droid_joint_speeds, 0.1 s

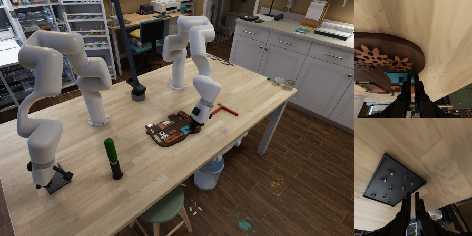R joints -34 19 -12 126 -22 38 -72, 366 -700 54, -21 -21 -96, 71 -71 0, 8. L joints 23 26 3 118 47 35 70, 516 40 45, -6 -47 -88, 99 -11 0, 6. Camera 1099 -630 826, -57 53 -63, 66 75 2

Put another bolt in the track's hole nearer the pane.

[0.00, 0.07, 0.00, 0.00, -0.01, -0.07, 0.03, 0.90, 0.00, 0.00, 0.00, 0.00, 0.00, 0.00, 0.00, 1.00]
